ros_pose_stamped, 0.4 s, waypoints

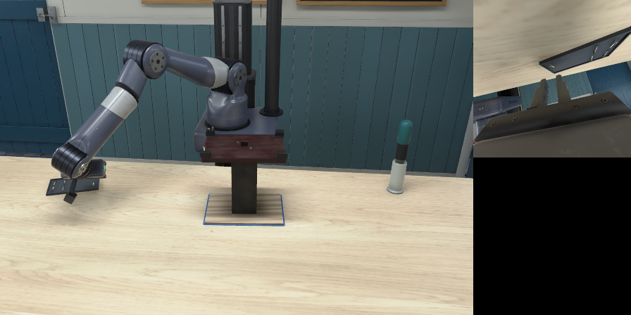R 412 -355 46, -79 -17 -60, 21 -98 1, 19. Base. Camera 1507 201 649, -90 -10 -43, -11 99 -1
pose: {position: {x: 0.4117, y: -0.3554, z: 0.0462}, orientation: {x: 0.889, y: 0.091, z: -0.447, w: 0.049}}
gripper: {position: 0.0192}
base: {forward: 0.0000, left: 0.0000, turn_left: 0.000}

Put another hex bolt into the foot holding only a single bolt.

pose: {position: {x: 0.4115, y: -0.3667, z: 0.0310}, orientation: {x: 0.878, y: 0.098, z: -0.466, w: 0.052}}
base: {forward: 0.0000, left: 0.0001, turn_left: 0.000}
